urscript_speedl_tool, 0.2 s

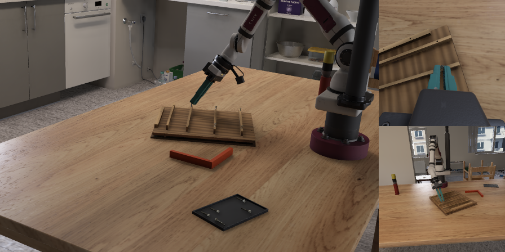R 50 507 1747, -54 84 -2, 39 28 88, 6. Camera 567, 2 32 95, 100 -6 0

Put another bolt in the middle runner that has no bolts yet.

speedl(in_tool([-0.011, 0.007, 0.020, 0.00, 0.00, 0.00]), a=5)
rq_move(245)
